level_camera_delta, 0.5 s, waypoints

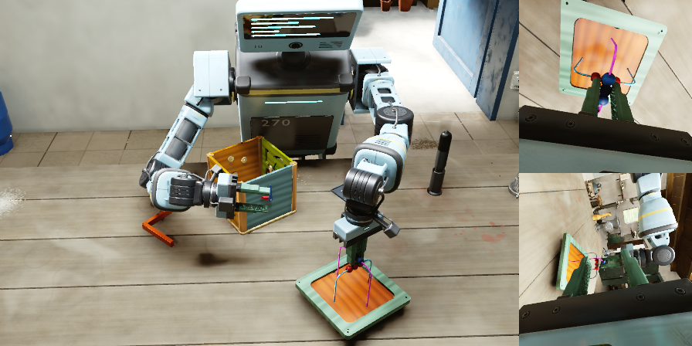R -4 829 1071, 99 11 -5, 11 -99 0, 46. L 211 890 924, 1 100 0, -84 0 -55, 17. Base. Camera 1049, -1 57 82, 100 2 0

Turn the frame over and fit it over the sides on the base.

R500500500 L500458509500517501483 B500500500
